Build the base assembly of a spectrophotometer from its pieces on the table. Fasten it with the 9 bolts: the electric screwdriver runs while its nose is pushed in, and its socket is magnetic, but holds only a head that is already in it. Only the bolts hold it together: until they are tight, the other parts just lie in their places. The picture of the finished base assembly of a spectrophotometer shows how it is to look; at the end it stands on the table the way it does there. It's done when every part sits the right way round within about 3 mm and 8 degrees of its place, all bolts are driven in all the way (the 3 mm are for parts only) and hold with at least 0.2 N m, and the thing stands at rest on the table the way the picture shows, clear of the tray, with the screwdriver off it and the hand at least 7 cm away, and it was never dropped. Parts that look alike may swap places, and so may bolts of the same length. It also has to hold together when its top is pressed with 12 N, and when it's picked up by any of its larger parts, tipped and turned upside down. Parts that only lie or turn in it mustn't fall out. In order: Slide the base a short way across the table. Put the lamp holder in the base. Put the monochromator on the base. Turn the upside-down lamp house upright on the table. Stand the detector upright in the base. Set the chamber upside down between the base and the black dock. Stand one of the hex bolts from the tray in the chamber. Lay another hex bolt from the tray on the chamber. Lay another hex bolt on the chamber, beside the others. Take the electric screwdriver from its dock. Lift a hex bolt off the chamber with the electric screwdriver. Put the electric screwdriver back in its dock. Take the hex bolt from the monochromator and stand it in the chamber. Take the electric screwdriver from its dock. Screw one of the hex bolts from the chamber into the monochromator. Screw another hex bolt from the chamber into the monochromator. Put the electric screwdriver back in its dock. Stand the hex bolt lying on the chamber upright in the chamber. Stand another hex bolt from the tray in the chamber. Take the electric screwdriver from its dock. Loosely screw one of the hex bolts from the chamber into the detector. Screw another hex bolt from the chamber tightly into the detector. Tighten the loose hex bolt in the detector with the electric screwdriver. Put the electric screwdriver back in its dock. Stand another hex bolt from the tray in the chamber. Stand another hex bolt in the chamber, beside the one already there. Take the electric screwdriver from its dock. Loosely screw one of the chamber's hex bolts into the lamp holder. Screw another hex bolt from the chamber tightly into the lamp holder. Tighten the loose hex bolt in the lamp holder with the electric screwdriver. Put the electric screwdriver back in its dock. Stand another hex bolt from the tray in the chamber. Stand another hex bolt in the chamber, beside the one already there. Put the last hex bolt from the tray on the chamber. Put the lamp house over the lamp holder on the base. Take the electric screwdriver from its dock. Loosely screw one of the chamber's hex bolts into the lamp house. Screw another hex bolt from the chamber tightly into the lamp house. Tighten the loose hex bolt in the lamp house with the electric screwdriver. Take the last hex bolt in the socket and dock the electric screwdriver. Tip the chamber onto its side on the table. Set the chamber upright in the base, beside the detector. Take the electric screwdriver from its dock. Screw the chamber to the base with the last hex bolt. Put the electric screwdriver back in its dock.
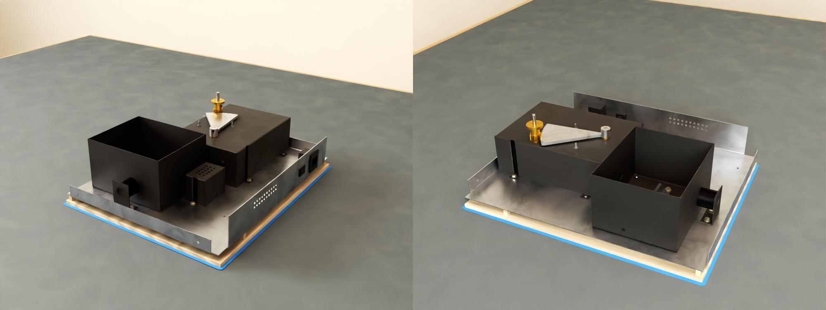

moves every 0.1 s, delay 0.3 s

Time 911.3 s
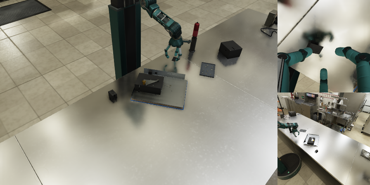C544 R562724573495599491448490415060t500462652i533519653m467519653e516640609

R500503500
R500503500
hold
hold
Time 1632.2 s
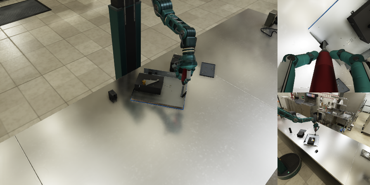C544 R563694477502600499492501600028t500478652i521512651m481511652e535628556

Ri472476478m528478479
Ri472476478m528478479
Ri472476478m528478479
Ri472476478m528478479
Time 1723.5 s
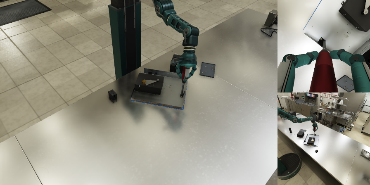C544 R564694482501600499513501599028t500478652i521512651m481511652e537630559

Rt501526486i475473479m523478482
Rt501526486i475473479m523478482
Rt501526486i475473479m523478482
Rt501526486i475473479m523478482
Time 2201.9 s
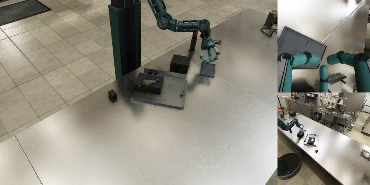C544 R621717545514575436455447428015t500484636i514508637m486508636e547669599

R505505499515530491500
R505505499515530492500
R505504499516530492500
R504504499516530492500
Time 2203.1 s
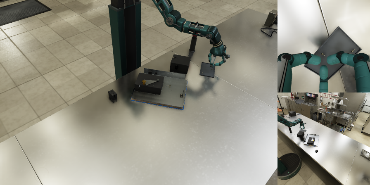C544 R627724546498600497402499520015t500484636i514508637m486508636e555659587

hold
hold
hold
hold
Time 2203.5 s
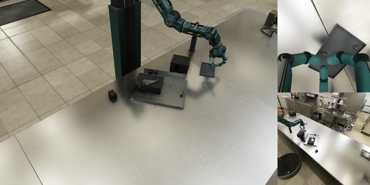C544 R627724546500600500404500527015t500484636i514508637m486508636e555659587

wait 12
R500501500
R500506500500498500500t500502499i497498498m503498498
R500511500500496500500t500503499i496498498m504498498
R500513500500496500500
R500513500500496500500t500502499
R500511500t500499501i501501502m499501502
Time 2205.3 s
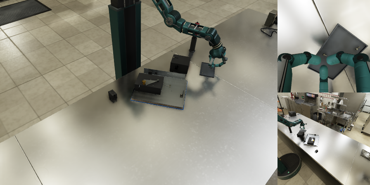C544 R627727546500600500403500524011t500486636i512507635m488507635e555659586

R500508500i502501502m498501502
R500505500
hold
R500501500
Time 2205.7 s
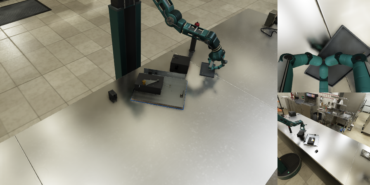C544 R627732546500600500402500521010t500486636i512507636m489507636e557658585

Ri499500500m501500500
hold
Rt500502499i497498498m503498498
Rt500503499i496498498m503498498
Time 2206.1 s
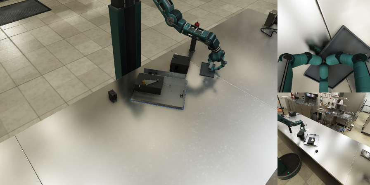C544 R627732546500600500402500521011t500486636i512507637m488507636e557657585

Ri497498498m503498498
Rt500502499i498499499
Rt500502499i498499499m502499499
hold
Rt500501500
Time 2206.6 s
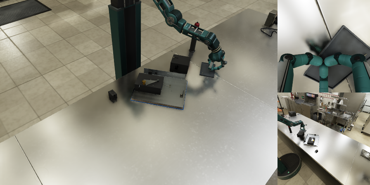C544 R627732546500600500402500521003t500489635i508505634m492505634e557657585

Rt500501500m501499500
hold
Ri499499500
hold
Rt500501500m502499499
hold
R499500500i498499499m502499499
R497500501
R496500501t500501500
R495500500t500499502i501501502m499500502
R495501500
R496501500m499500501
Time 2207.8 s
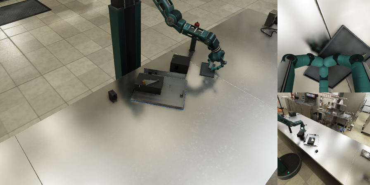C544 R626732546500600500402500521001t500491635i508504635m492505635e556659586

R496502500
R495502500
R495503501
R495503501
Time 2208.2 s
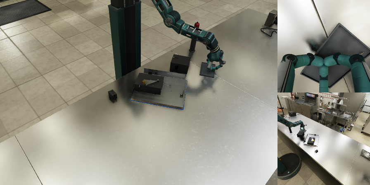C544 R625732546501600500402500521003t500491636i508505637m491505637e554660586

R496503501
R498503500
Rt500498502
Rt500498503
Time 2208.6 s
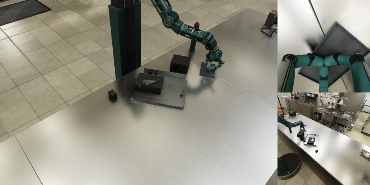C544 R623732546501600500402501521002t500491635i509505637m491505636e552662587

hold
Rt500493503i503502500m497502500
Rt500490503i505503500m495503500
Rt500490503
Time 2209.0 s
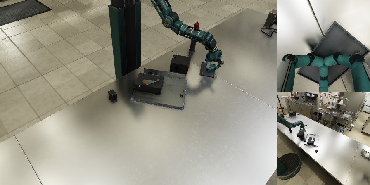C544 R623732546501600500402501521002t500491635i509505637m491505636e552661587

Rt500496500
Rt500501499
hold
Rt500502499
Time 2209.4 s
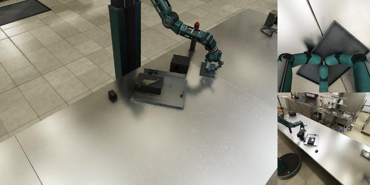C544 R622733546500600500402500521015t500482638i513507637m487507636e552662587

hold
Rt500501500
R500500500
R500498500
R500495500
R499490500
R499486500
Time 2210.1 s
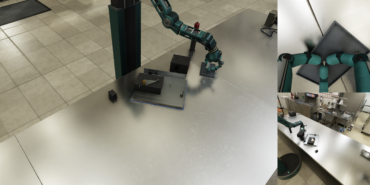C544 R623733546500600500402500521014t500485637i513508637m487508636e552662587

R500485500
R500486500
R500490500
hold
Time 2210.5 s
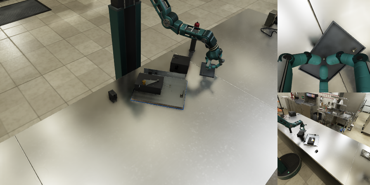C544 R622728546500600500402500521014t500485637i513508637m486508636e551662588

R500499500
hold
hold
hold
hold
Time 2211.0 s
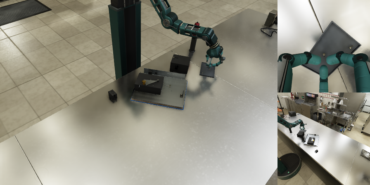C544 R622725546500600500402500521014t500485637i513508637m486508636e551663588

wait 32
R500497500
R500494500
R500492500
R501491500
R500494500
hold
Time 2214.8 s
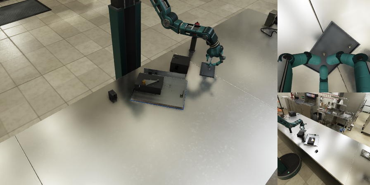C544 R622723546500600500402500521014t500485637i513508637m486508636e551663588

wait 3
Rt500499501i501501501m499501501
Rt500487510i511506510m489506510
Rt500463518i532518518m468518518
Rt500447516i547527516m453527516
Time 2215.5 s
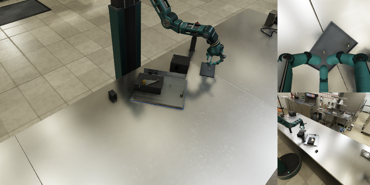C544 R622721546500600500402500521014t500485637i514508637m486508637e551663588

Rt500447506i546526507m454526507
Rt500466498i531518498m470517499
Rt500482496i517510496m483510496
Rm493504498
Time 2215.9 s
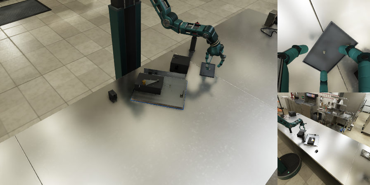C544 R622721546500600500402500521115t500433656i556533656m444533656e551663588

Ri503502499m496502499
Rt500499500
hold
hold
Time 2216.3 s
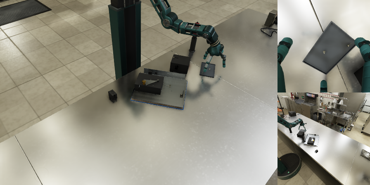C544 R622721546500600500402500521148t500416652i573542652m427542653e551663588

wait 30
R500499500499499500500t500503500i498499500m502499500
R501498500497495502500t500505502i495497502m505497502
R502497500495490503500t500511503i486492504m514492504
R504495500492483505500t500520504i474485505m526485505
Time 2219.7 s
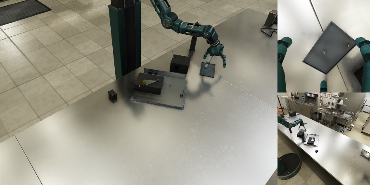C544 R622721546500600500402500520148t500416652i572542653m427542653e551663588

R504494501489477506500t500524503i470482504m531482504
R505493501487473507500t500524501i469482500m531482500
R505492500487471508500t500518499i478487497m522487497
R505492500487470509500t500516496i479488490m521488490
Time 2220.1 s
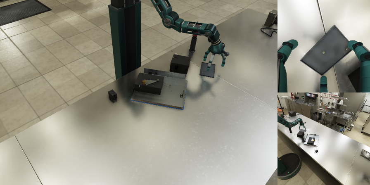C544 R624719546495599488400494497102t500436656i549529658m450529658e554661589

R504493500487470508500t500500496i512507496m489507496
R503493500487470508500t500490497i522513498m478513498
R502493499488471508500t500503499i507504501m493504501
R502493499488470508500t500506500i500500499m499500500
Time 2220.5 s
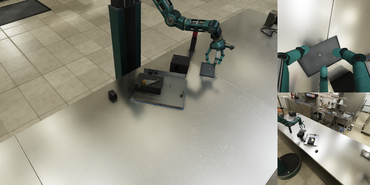C544 R626716545493594465412478457052t500456654i526515651m474515651e557660590

R502494500489469509500t500501500i498499500m502499500
R502494500489470509500t500500499i501501500m499501500
R502494499490470509500t500503500i498499501m502499500
R501495499490469509500t500505500i496497500m505497500
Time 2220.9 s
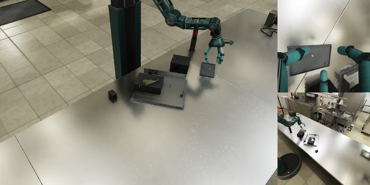C544 R627713545502585448443458429071t500455653i537522652m462522653e557660593

R500496499490469509500t500506500i494496500m506496500
R499497500491470510500t500505500
R500498499491470510500t500507500i494496500m506496500
R500499499492469510500t500511500i491495500m510494500
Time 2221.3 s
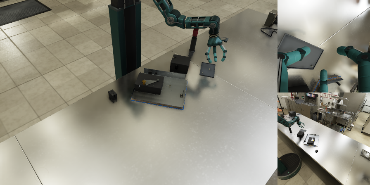C544 R628710544517578440485442420065t500458653i535520653m465520653e556661594

R499500499492469510500t500503499i496498499m504498499
R499500499492469511500t500511497i485491495m515491495
R499500499493469511500t500517494i478487490m521488490
R499501499493469511500t500523492i473484486m527484486
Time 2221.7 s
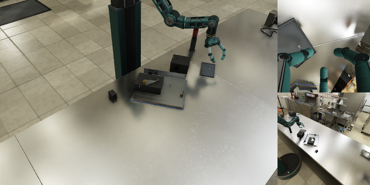C544 R628710544533574442530433432047t500468652i528516653m473516653e555662594

R498503499493469511500t500522490i475485484m525485484
R498504500494469512500t500517492i482490489m518490489
R499504500494469512500t500511496i485491492m515491491
R499504499494469512500m516491491
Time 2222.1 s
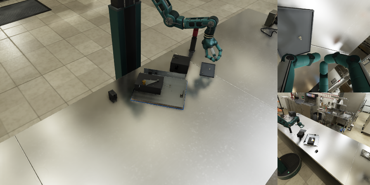C544 R627710544546576453567436462000t500489644i506503643m494503643e555663594

R498505499495469512500t500511495i483490489m518490488
R498506500496470512500t500491506i511506508m490506508
R498506500496470513500
R499506500496469513500
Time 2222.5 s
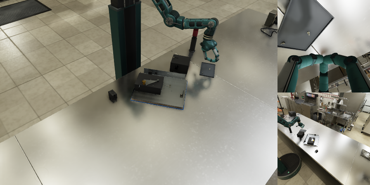C544 R627712544550581470586449502000t500492646i505503645m494503645e555662593

R498506500496469513500
R497506501496469513500t500498501
R498505501496470514500
R498506501496470514500
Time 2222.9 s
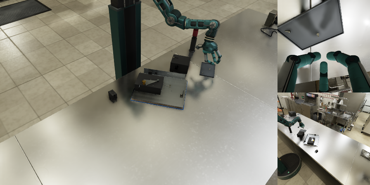C544 R626716544543589487583467544018t500483652i515509652m485509652e558659591

R497506502497470514500
R497506502497470514500
R497507502496470513500
R498507502496471513500
